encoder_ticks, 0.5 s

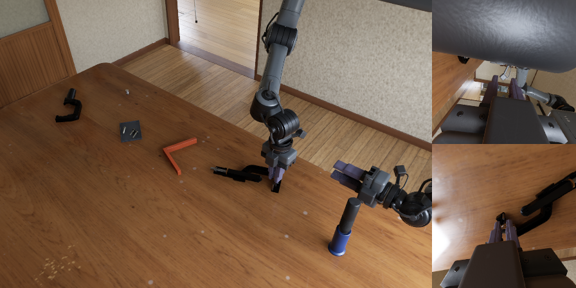R joints 7 9 -28 79 -51 -75 81, 376 -99 826, 0 0 -100, -6 -100 0, 13. L joints 25 39 -72 70 -27 57 103, 359 75 950, 0 -100 0, 0 0 100, 27. Torso joints 778. Base. Camera 1104 265 1664, -58 -48 -66, -64 77 0
2130,2153,1727,2942,1463,1193,2975,13,2331,2493,1227,2850,1745,2697,3225,27,778,0,0,2048

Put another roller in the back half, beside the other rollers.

2132,2151,1726,2923,1467,1203,2969,0,2331,2493,1227,2850,1745,2697,3225,27,778,0,0,2048
